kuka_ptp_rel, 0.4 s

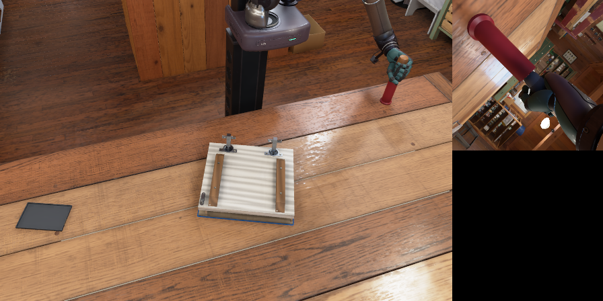R joints -64 72 19 79 78 -90 -133, 389 430 157, 71 -70 -7, 66 70 -27, 0, tips 35 63 103, 20 36 70, 6 35 71, -9 28 71, -21 27 71. Torso joints 746. Base. Camera 1365 -565 1087, -64 21 -74, 30 95 1

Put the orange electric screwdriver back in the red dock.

PTP_REL {A1 -0.20, A2 0.19, A3 -0.22, A4 -0.09, A5 -0.14, A6 -0.29, A7 -0.06}
GRIP(52.1)
SET_thumb({thumb_x -14.1, thumb_y -65.2, thumb_z 24.2})
SET_index({index_x 2.5, index_y 52.7, index_z 61.6})
SET_middle({middle_x -1.0, middle_y 52.4, middle_z 57.3})
SET_ring({ring_x -3.7, ring_y 39.0, ring_z 58.3})
SET_little({little_x -3.5, little_y 17.4, little_z 46.6})
